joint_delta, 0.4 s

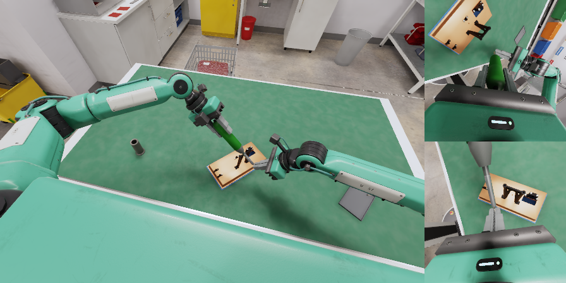R joints 56 49 -87 118 -114 45 -10, 467 -79 165, 12 59 -80, 98 -21 0, 2. L joints 60 46 -69 113 100 -62 53, 497 64 298, -12 -69 -71, 0 -72 69, 33. Torso joints 753. Base. Camera 126 17 773, 56 13 -82, 23 -97 0

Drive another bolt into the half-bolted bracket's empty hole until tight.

R501496502499500500502498 L497500500500501504498490
